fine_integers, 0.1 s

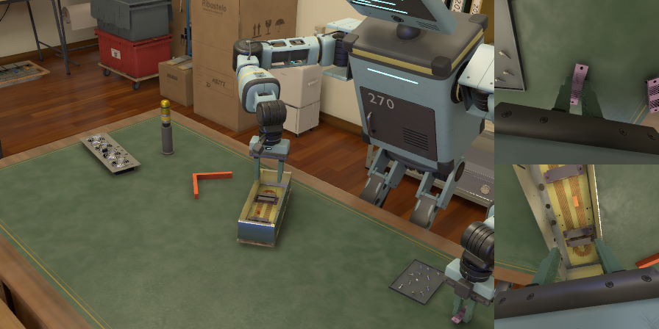R 505 -166 107, 0 0 -100, 54 -84 0, 57. L 518 477 14, 0 -1 -100, 5 100 -1, 16. Base. Camera 1550 775 918, -62 -62 -48, -71 70 2
50458,-16615,10707,-30137,-8834,-2,5713,51834,47654,1449,855,31397,-79,1636,0,0,0

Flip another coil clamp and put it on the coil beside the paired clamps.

50578,-16351,10806,-29981,-8505,-80,6813,51769,47577,2249,852,31396,-71,878,0,-15,0
